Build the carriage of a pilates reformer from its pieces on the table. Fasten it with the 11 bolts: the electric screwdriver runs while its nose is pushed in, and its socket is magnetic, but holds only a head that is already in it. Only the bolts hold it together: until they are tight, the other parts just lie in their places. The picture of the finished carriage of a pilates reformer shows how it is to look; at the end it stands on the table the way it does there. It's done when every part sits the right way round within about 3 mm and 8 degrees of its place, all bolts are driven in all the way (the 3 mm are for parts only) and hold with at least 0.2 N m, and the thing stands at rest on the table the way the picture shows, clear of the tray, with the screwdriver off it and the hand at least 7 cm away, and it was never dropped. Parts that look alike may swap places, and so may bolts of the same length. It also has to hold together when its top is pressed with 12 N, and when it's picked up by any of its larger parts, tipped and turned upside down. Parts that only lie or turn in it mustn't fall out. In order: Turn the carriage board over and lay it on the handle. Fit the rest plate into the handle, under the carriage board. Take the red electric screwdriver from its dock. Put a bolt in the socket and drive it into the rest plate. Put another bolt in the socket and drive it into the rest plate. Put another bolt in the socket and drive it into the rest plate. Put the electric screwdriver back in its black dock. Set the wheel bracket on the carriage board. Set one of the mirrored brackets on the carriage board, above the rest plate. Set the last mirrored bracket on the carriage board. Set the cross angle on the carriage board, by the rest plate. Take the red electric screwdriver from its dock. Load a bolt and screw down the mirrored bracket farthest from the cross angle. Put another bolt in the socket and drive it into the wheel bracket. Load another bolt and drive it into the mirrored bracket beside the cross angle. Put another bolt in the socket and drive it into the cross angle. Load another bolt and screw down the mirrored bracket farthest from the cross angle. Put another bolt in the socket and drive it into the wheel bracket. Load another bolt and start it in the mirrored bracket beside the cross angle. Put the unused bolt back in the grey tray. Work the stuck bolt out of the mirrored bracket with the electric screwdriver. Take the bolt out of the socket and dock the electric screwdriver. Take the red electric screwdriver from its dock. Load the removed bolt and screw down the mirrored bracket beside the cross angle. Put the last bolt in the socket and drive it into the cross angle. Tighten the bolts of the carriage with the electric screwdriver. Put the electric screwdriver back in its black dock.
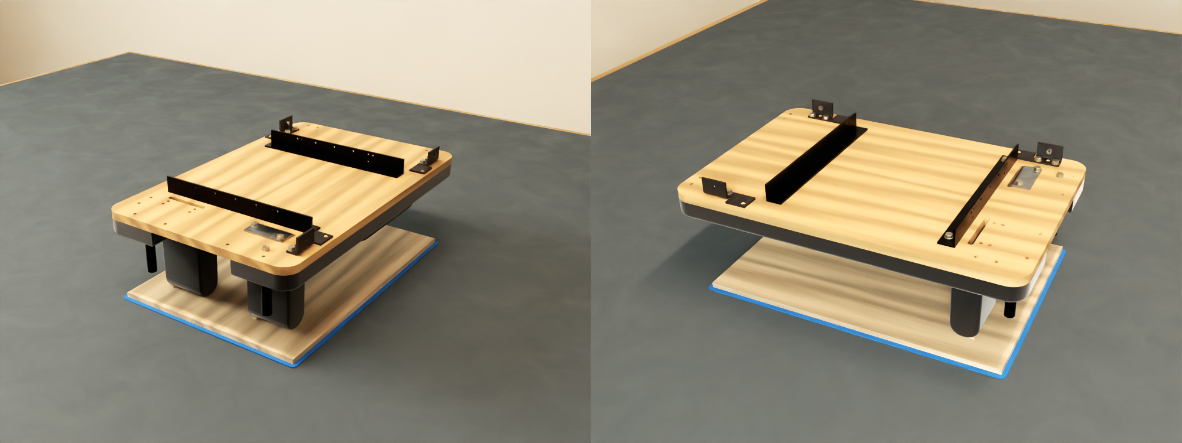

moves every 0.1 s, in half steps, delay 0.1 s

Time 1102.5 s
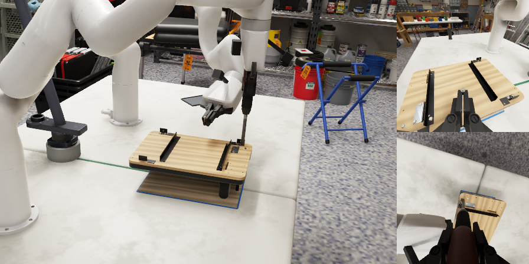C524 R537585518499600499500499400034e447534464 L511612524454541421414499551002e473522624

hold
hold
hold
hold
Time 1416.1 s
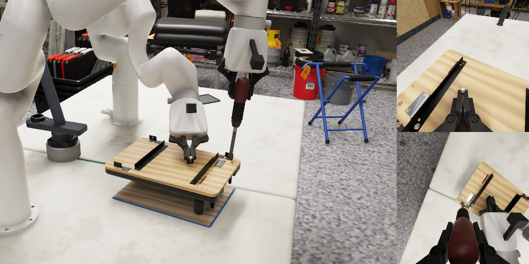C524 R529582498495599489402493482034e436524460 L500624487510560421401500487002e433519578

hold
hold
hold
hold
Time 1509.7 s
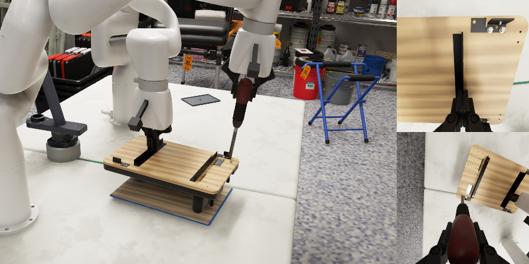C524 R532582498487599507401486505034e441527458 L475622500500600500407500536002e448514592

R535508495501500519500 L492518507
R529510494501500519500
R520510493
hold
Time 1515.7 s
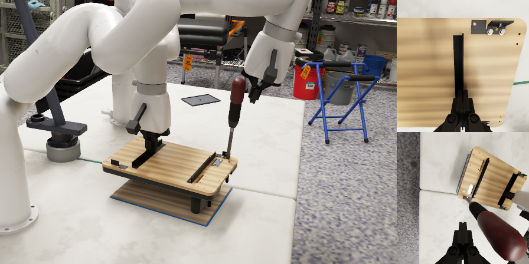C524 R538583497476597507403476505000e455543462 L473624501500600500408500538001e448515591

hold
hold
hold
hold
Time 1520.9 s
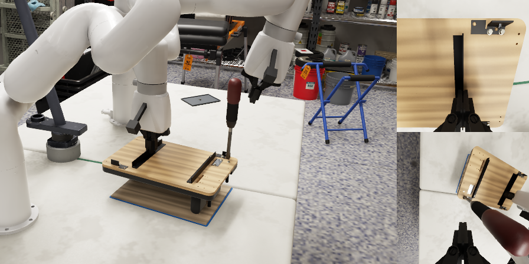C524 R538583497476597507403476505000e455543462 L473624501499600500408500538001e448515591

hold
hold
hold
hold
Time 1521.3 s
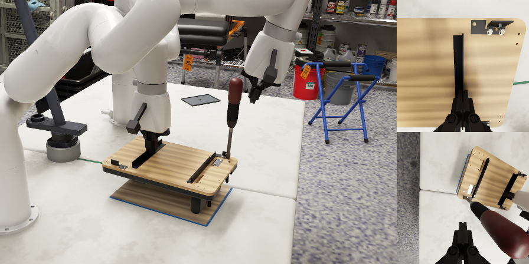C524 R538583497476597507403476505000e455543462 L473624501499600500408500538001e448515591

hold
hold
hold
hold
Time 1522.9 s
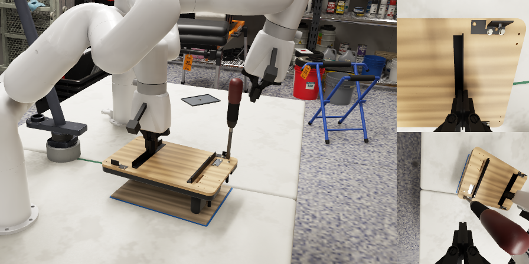C524 R538582497478597506403478505000e454541462 L473624501499600500408500538001e448515591

R504474500496500486500
R504470498495500485500
R503460499496498484500
R500458500497498485500
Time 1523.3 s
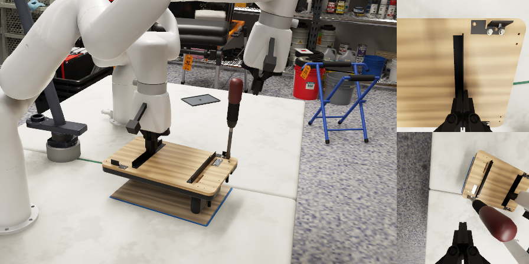C524 R539574497490599503401490505000e449535462 L473624501499600500408500538001e448515591

R498462499496500486500
R497462498497500489540
R491464500499500490540
R485470498498500492540
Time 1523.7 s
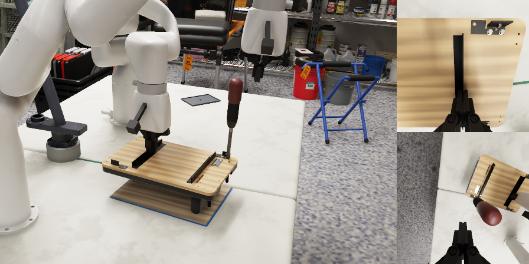C524 R537567496498600501400498505005e443530461 L473624501499600500408500538001e448515591

R479478497500500496540
R473488494504500498540
R470500488505500499540
R466506487507500499534
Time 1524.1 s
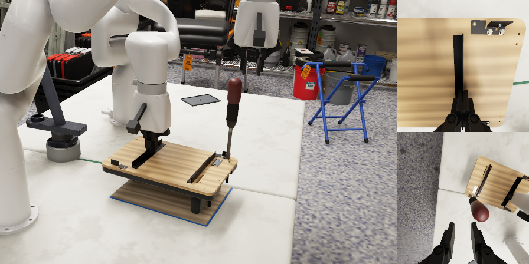C524 R533565495500600503400499505037e435523458 L473624501499600500408500538001e448515591

R466512487508500502500
R471512486508500502500
R478510490506500501500
R486506492504500500500
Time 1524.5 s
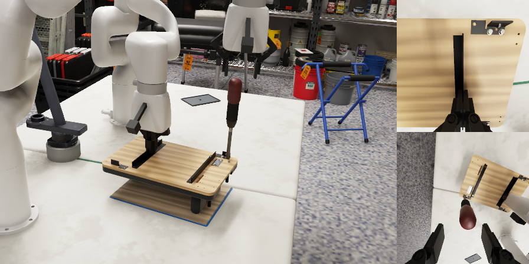C524 R526567492499600509400498505062e427518456 L473624501499600499408500538001e448515591

R491502495
R495500497
hold
hold
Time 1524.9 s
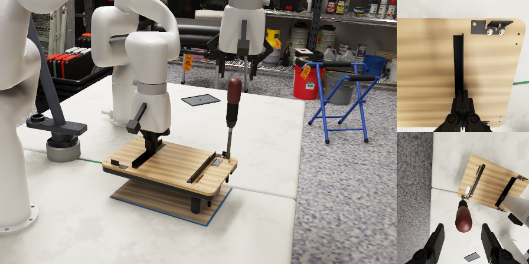C524 R525567492498600509400498505062e425518455 L473624501499600500408500538001e448515591

hold
hold
hold
hold
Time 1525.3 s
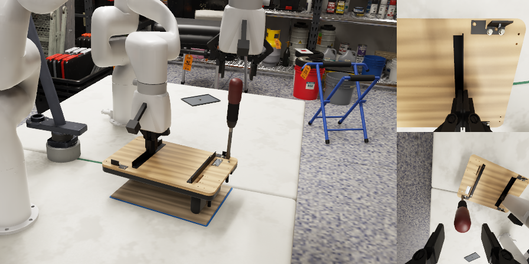C524 R525567492498600509400498505062e425518455 L473624501499600500408500538001e448515591

hold
hold
hold
hold
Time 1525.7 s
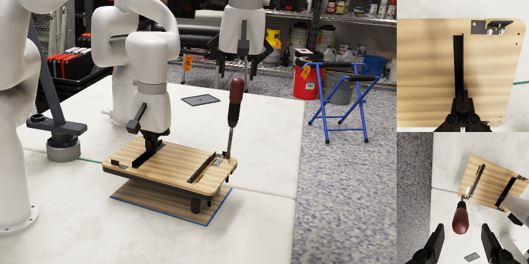C524 R525567492498600509400498505062e425518455 L473624501499600500408500538001e448515591

hold
hold
hold
hold
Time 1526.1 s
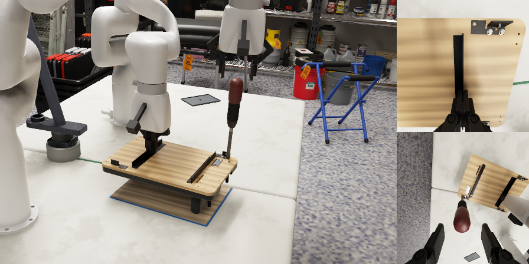C524 R525567492498600509400498505062e425518455 L473624501499600500408500538001e448515591

hold
hold
hold
hold
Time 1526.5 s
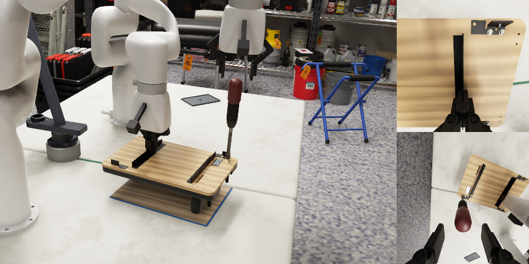C524 R525567492498600509400498505062e425518455 L473624501499600500408500538001e448515591

hold
hold
hold
hold
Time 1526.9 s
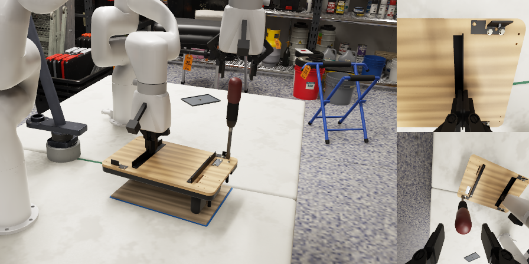C524 R525567492498600509400498505062e425518455 L473624501499600500408500538001e448515591

hold
hold
hold
hold
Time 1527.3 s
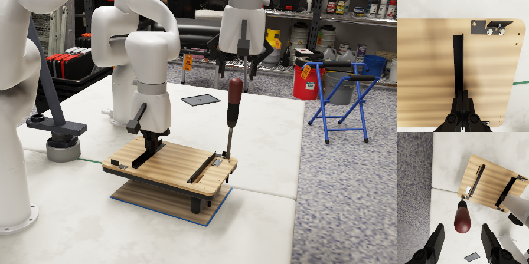C524 R525567492498600509400498505062e425518455 L473624501499600500408499538001e448515591

hold
hold
hold
hold
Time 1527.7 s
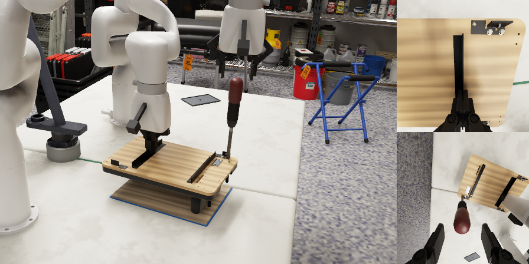C524 R525567492498600509400498505062e425518455 L473624501499600500408500538001e448515591

hold
hold
hold
hold
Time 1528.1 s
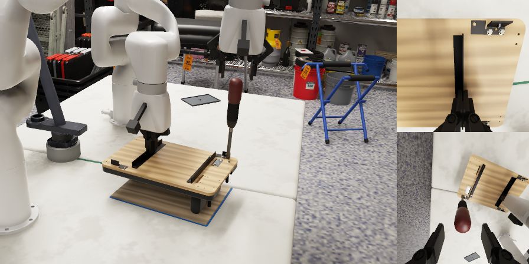C524 R525567492498600509400498505062e425518455 L473624501499600500408500538001e448515591

hold
hold
hold
hold
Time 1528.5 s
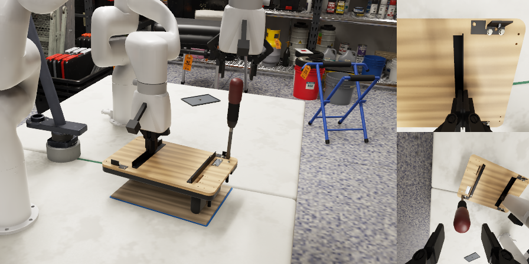C524 R525567492498600509400498505062e425518455 L473624501499600500408500538001e448515591

hold
hold
hold
hold
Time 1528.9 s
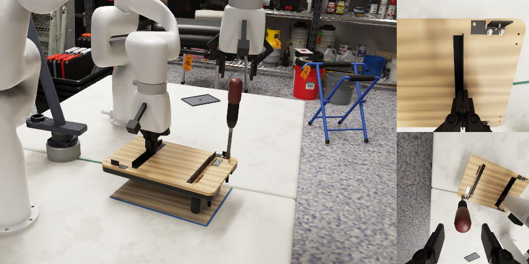C524 R525567492498600509400498505062e425518455 L473624501499600500408500538001e448515591

hold
hold
hold
hold
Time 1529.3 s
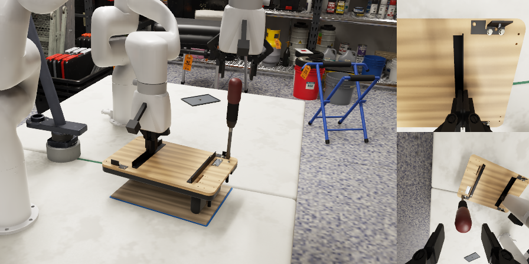C524 R525567492498600509400498505062e425518455 L473624501499600500408500538001e448515591

hold
hold
hold
hold
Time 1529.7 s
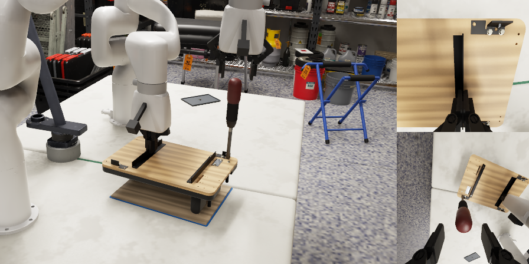C524 R525567492498600509400498505062e425518455 L473624501499600500408500538001e448515591

hold
hold
hold
hold
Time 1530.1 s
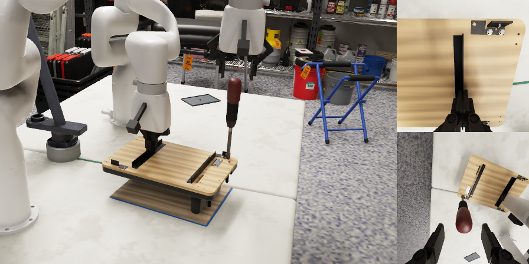C524 R525567492498600509400498505062e425518455 L473624501499600500408500538001e448515591

hold
hold
hold
hold
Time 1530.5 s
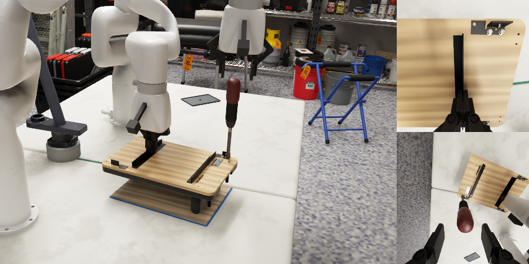C524 R525567492498600509400498505062e425518455 L473624501499600499408500538001e448515591

hold
hold
hold
hold
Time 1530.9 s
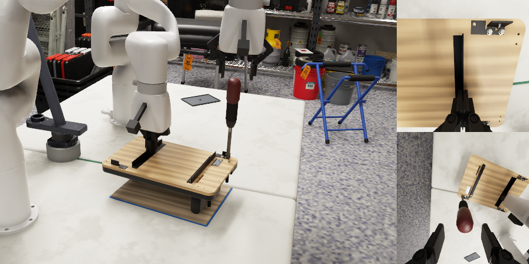C524 R525567492498600509400498505062e425518455 L473624501499600500408500538001e448515591

hold
hold
hold
R500500500501498498500
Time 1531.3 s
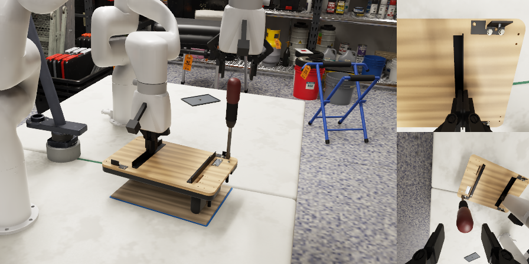C524 R525567492498600509400498505062e425518455 L473624501499600499408500538001e448515591

R499500502501488498500
R499500502499474497500
R501502503499458497500
R502504501498446496500
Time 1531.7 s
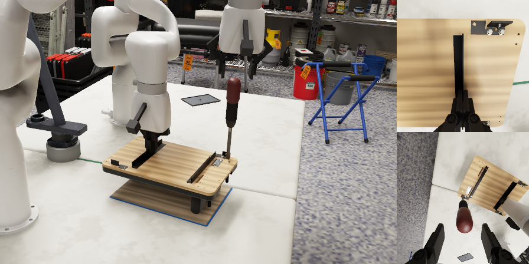C524 R525568492498600509402500482062e425518455 L473624501499600500408500538001e448515591

R499504502499434495500
R497502505499426493500
R499504502499422493500
R499508502499420493500
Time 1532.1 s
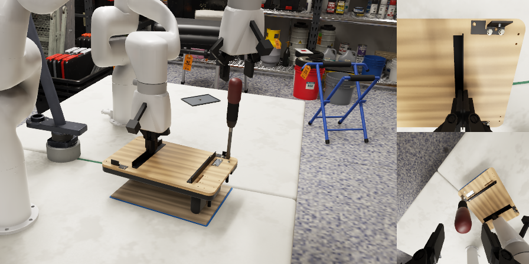C524 R525568492499600507421504439062e425518455 L473624501499600499408500538001e448515591

R500510500499420493500
R500510500499420493500
R500510504499420495500
R500512500499422495500
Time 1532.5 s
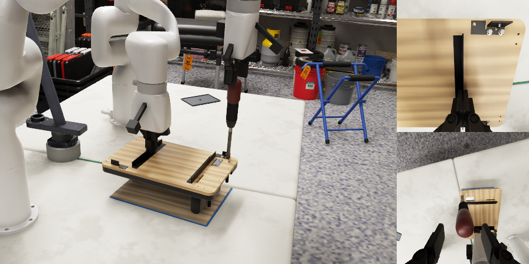C524 R525571492500600506475506403062e425517454 L473624501499600500408500538001e448515591

R500514500500428496500
R499516502502436497500
R501518503502452497500
R502526501502466497500
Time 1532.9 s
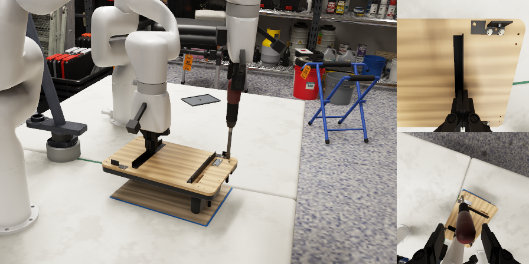C524 R525574492499600507514507401062e425517454 L473624501499600499408500538001e448515591

R501528503501482498500
R499528502
R500528500500498500500
R500524500
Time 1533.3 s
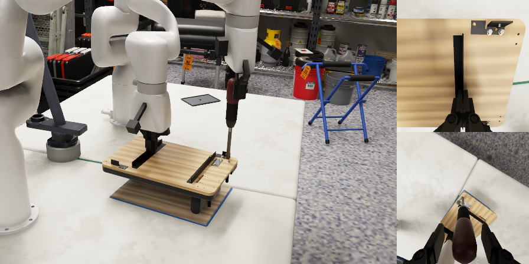C524 R525580492499600507523507403062e425517453 L473624501499600500408500538001e448515591

R500518500
R499514502
hold
R500500500500500500460
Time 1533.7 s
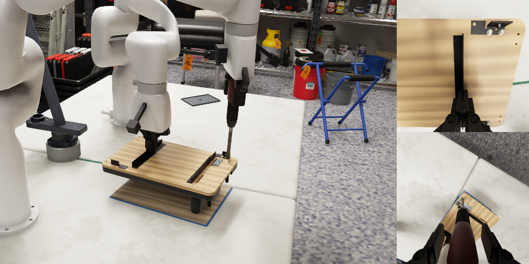C524 R525583493499600507523507403062e424517453 L473624501499600500408500538001e448515591

R500500500500500500460
R500500500500502500460
hold
R500500500500500500460
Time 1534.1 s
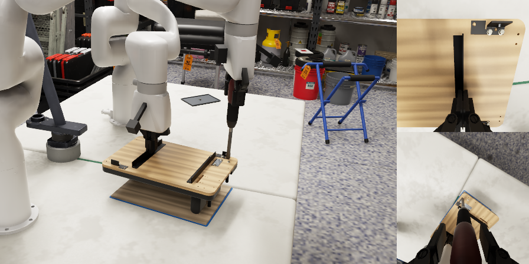C524 R525583493499600507522507403047e424517453 L473624501499600499408500538001e448515591

R500500500500500500460
R500500500500500500461
hold
R500500500
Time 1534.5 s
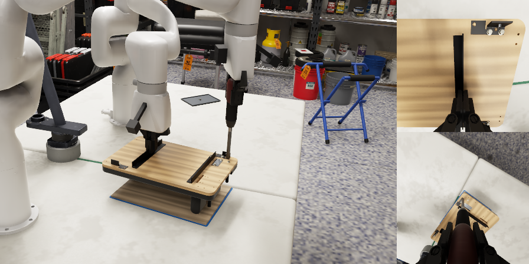C524 R525583493500600508522508403034e424517453 L473624501499600500408500538001e448515591

hold
hold
hold
hold
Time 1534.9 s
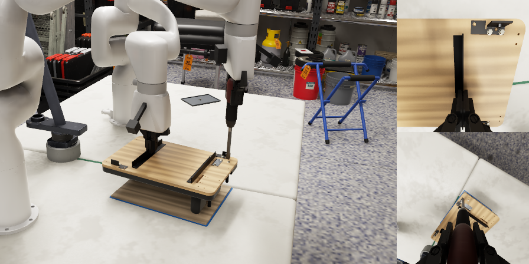C524 R525583493500600508522508403034e424517453 L473624501499600500408500538001e448515591

hold
hold
hold
hold
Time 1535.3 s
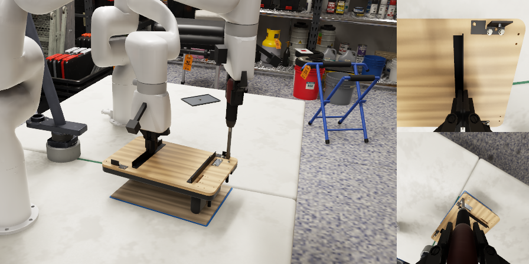C524 R525583493500600508522508403034e424517453 L473624501499600500408500538001e448515591

hold
hold
hold
hold
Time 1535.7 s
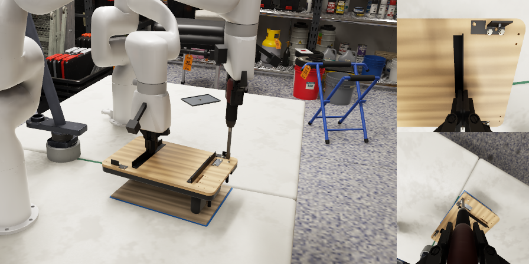C524 R525583493500600508522508403034e424517453 L473624501499600500408500538001e448515591

hold
hold
hold
hold
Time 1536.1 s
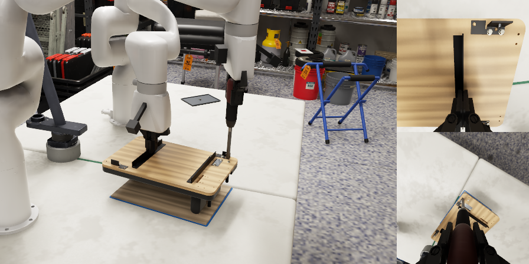C524 R525583493500600508522508403034e424517453 L473624501499600500408500538001e448515591

hold
hold
hold
hold
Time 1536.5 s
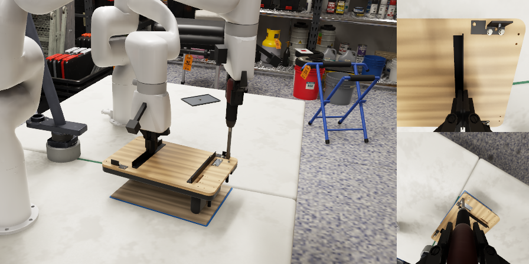C524 R525583493500600508522508403034e424517453 L473624501499600500408500538001e448515591

R500498500
hold
hold
hold
